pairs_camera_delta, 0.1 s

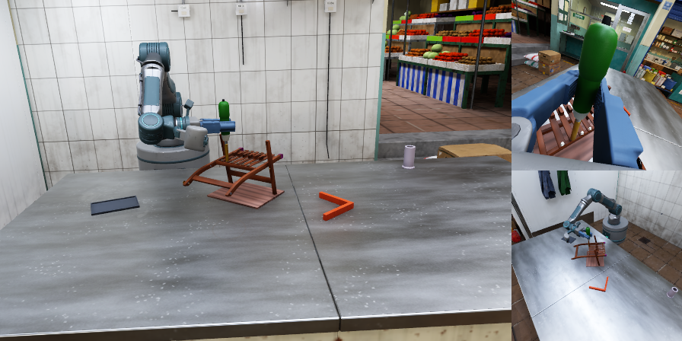R -78 -141 1311, 96 -6 26, 27 30 -92, 25. Base. Camera 534, -3 -95 -32

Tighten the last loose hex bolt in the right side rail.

position x=+1 y=+3 z=+1 rotation rx=+0.1 ry=-0.1 rz=+0.1 grip=-25
